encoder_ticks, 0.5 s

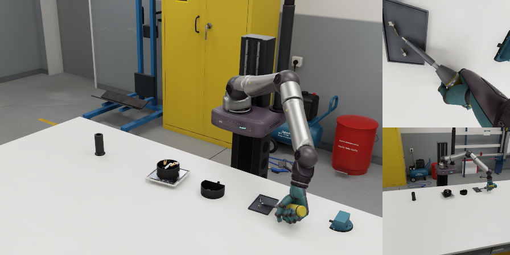R joints -64 71 -26 53 5 41 -100, 568 476 35, 84 -23 -48, -38 37 -85, 0, tips 36 63 103, 20 35 73, 5 33 73, -8 28 69, -20 28 68. Torso joints 633. Base. Camera 1727 956 880, -74 -55 -38, -60 80 1
1324,2851,1752,2652,2105,2520,910,0,36,63,103,20,35,73,5,33,73,-8,28,69,-20,28,68,633,0,0,2048

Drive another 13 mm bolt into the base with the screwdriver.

1324,2846,1754,2665,2106,2511,908,0,34,74,96,21,43,54,5,44,53,-10,43,52,-23,41,46,633,0,0,2048
